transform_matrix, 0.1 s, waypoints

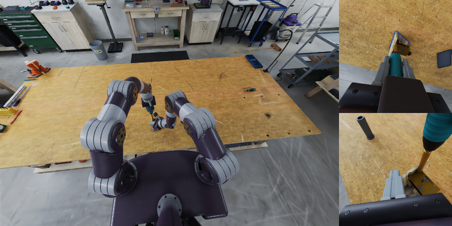R 448 97 129, 37 68 -63, 88 -48 0, 0. L 514 88 237, 0 0 -100, 13 -99 0, 29. Base. Camera 9 -7 951, 54 -5 -84, -10 -99 0
right matrix: 0.298 0.880 0.370 0.448 0.557 -0.475 0.681 0.097 0.775 0.003 -0.632 0.129; gripper: 0.000
left matrix: 0.991 0.134 -0.004 0.514 0.134 -0.991 0.001 0.088 -0.004 -0.002 -1.000 0.237; gripper: 0.029
base: 0.000 0.000 0.000

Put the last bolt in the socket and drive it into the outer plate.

right matrix: 0.306 0.880 0.364 0.447 0.565 -0.476 0.674 0.097 0.766 -0.001 -0.643 0.123
left matrix: 0.991 0.133 -0.003 0.514 0.133 -0.991 0.000 0.088 -0.003 0.000 -1.000 0.234; gripper: 0.000
